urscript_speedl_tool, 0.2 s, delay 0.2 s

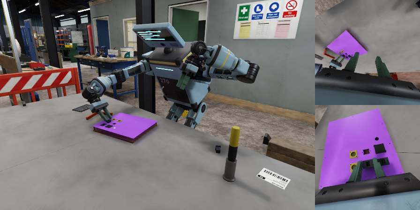R -313 465 1110, 61 71 -35, -49 -1 -87, 32. L 122 229 986, -41 91 -9, 23 0 -97, 49. Base. Camera 523, 0 32 95, 100 0 0

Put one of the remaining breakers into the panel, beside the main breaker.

speedl(in_tool([-0.004, 0.000, 0.004, 0.00, 0.00, 0.00]), a=5) # right
rq_move(255) # right
speedl(in_tool([0.000, 0.000, 0.000, 0.00, 0.00, 0.00]), a=5) # left
rq_move(141) # left
set_base([0.000, 0.000, 0.00])
